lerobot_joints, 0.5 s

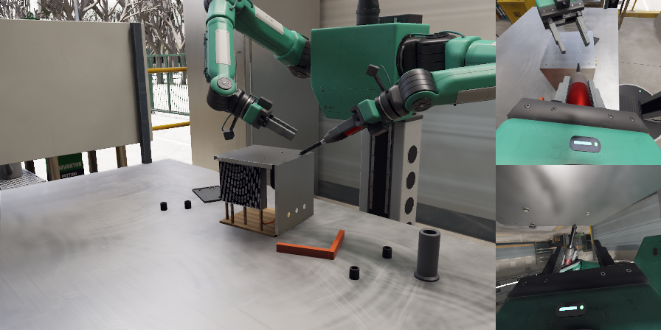R joints 119 3 -147 89 -149 -60 -130, 508 87 242, -51 70 -50, -79 -61 -4, 60. L joints 78 79 -88 127 -55 36 114, 470 210 249, 21 -83 -51, -97 -12 -21, 34. Torso joints 622. Camera 1343 864 438, -64 -73 -24, -75 67 -3
{"right_j1.pos": 118.7, "right_j2.pos": 3.4, "right_j3.pos": -146.5, "right_j4.pos": 88.8, "right_j5.pos": -149.0, "right_j6.pos": -59.6, "right_j7.pos": -130.4, "right_grip.pos": 55, "left_j1.pos": 77.6, "left_j2.pos": 79.5, "left_j3.pos": -87.5, "left_j4.pos": 127.0, "left_j5.pos": -55.1, "left_j6.pos": 35.7, "left_j7.pos": 113.6, "left_grip.pos": 31, "t1.pos": 622.0}

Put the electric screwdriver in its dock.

{"right_j1.pos": 118.7, "right_j2.pos": 3.4, "right_j3.pos": -146.6, "right_j4.pos": 88.8, "right_j5.pos": -149.0, "right_j6.pos": -59.6, "right_j7.pos": -130.4, "right_grip.pos": 55, "left_j1.pos": 85.5, "left_j2.pos": 74.9, "left_j3.pos": -87.6, "left_j4.pos": 128.4, "left_j5.pos": -69.1, "left_j6.pos": 44.8, "left_j7.pos": 133.6, "left_grip.pos": 22, "t1.pos": 622.0}
